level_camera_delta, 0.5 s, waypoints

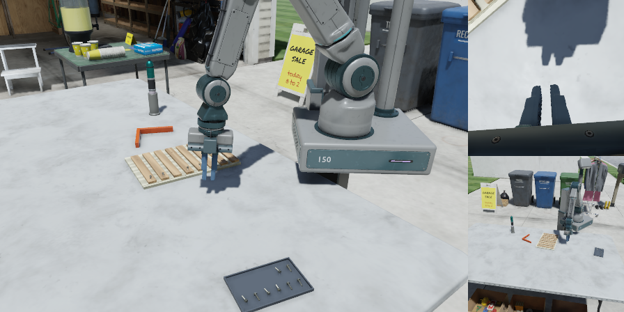R -67 488 873, -7 99 -7, 100 8 2, 11. Base. Camera 556, 0 44 90, 100 0 0

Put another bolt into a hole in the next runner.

R543499316555481509500 B500500500
